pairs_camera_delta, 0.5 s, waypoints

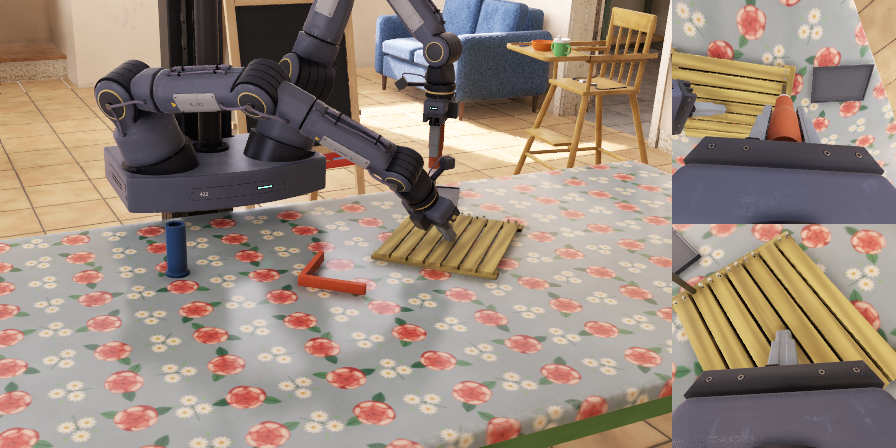R 239 22 1796, 49 58 65, 63 29 -73, 0. L 226 -169 1914, -2 93 37, 32 -34 88, 34. Base. Camera 1446, 2 -93 -36

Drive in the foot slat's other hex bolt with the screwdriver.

R: position x=-1 y=+4 z=+2 rotation rx=-0.2 ry=-0.2 rz=+0.3 | L: position x=+16 y=-10 z=-10 rotation rx=-0.7 ry=-0.1 rz=+0.2 grip=-34 | base forward=+0 left=+0 turn_left=+0.0
